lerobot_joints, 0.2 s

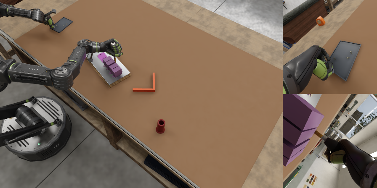R joints 85 63 -102 97 1 -77 12, 578 -520 920, 16 -98 -9, 98 17 -12, 0, tips 36 65 102, 20 36 70, 6 35 70, -9 31 65, -22 30 62. L joints 70 27 -81 95 33 -104 125, 555 155 779, 20 -7 -98, -50 -87 -4, 0, tips 17 -36 107, 18 -58 108, 7 -43 74, -10 -40 66, -21 -38 59. Torso joints 307. Base. Camera -36 -1171 1863, 42 35 -84, 64 -77 0
{"right_j1.pos": 85.2, "right_j2.pos": 62.5, "right_j3.pos": -101.7, "right_j4.pos": 96.8, "right_j5.pos": 1.0, "right_j6.pos": -76.9, "right_j7.pos": 11.5, "right_grip.pos": 0, "right_thumb_x.pos": 36.1, "right_thumb_y.pos": 65.3, "right_thumb_z.pos": 101.7, "right_index_x.pos": 19.9, "right_index_y.pos": 36.0, "right_index_z.pos": 70.1, "right_middle_x.pos": 5.6, "right_middle_y.pos": 34.8, "right_middle_z.pos": 69.5, "right_ring_x.pos": -9.0, "right_ring_y.pos": 30.8, "right_ring_z.pos": 65.4, "right_little_x.pos": -21.6, "right_little_y.pos": 29.8, "right_little_z.pos": 62.0, "left_j1.pos": 69.7, "left_j2.pos": 27.3, "left_j3.pos": -81.4, "left_j4.pos": 95.1, "left_j5.pos": 33.1, "left_j6.pos": -104.4, "left_j7.pos": 124.9, "left_grip.pos": 0, "left_thumb_x.pos": 17.3, "left_thumb_y.pos": -35.7, "left_thumb_z.pos": 106.5, "left_index_x.pos": 18.4, "left_index_y.pos": -58.3, "left_index_z.pos": 107.9, "left_middle_x.pos": 6.5, "left_middle_y.pos": -43.2, "left_middle_z.pos": 74.0, "left_ring_x.pos": -10.1, "left_ring_y.pos": -39.9, "left_ring_z.pos": 65.7, "left_little_x.pos": -21.3, "left_little_y.pos": -38.5, "left_little_z.pos": 59.2, "t1.pos": 307.1, "forward.pos": 0.0, "left.pos": 0.0, "turn_left.pos": 0.0}

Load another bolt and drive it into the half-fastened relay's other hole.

{"right_j1.pos": 84.9, "right_j2.pos": 62.6, "right_j3.pos": -101.6, "right_j4.pos": 96.7, "right_j5.pos": 1.0, "right_j6.pos": -76.7, "right_j7.pos": 11.9, "right_grip.pos": 0, "right_thumb_x.pos": 33.9, "right_thumb_y.pos": 69.9, "right_thumb_z.pos": 98.7, "right_index_x.pos": 20.9, "right_index_y.pos": 43.0, "right_index_z.pos": 55.3, "right_middle_x.pos": 5.4, "right_middle_y.pos": 43.8, "right_middle_z.pos": 58.6, "right_ring_x.pos": -10.0, "right_ring_y.pos": 40.7, "right_ring_z.pos": 52.5, "right_little_x.pos": -20.5, "right_little_y.pos": 40.1, "right_little_z.pos": 49.4, "left_j1.pos": 69.6, "left_j2.pos": 27.3, "left_j3.pos": -81.4, "left_j4.pos": 95.1, "left_j5.pos": 33.1, "left_j6.pos": -104.4, "left_j7.pos": 124.9, "left_grip.pos": 0, "left_thumb_x.pos": 17.6, "left_thumb_y.pos": -36.1, "left_thumb_z.pos": 106.2, "left_index_x.pos": 18.9, "left_index_y.pos": -58.0, "left_index_z.pos": 108.1, "left_middle_x.pos": 6.1, "left_middle_y.pos": -43.2, "left_middle_z.pos": 73.8, "left_ring_x.pos": -10.1, "left_ring_y.pos": -39.8, "left_ring_z.pos": 65.7, "left_little_x.pos": -21.4, "left_little_y.pos": -39.1, "left_little_z.pos": 58.5, "t1.pos": 307.1, "forward.pos": 0.0, "left.pos": 0.0, "turn_left.pos": 0.0}
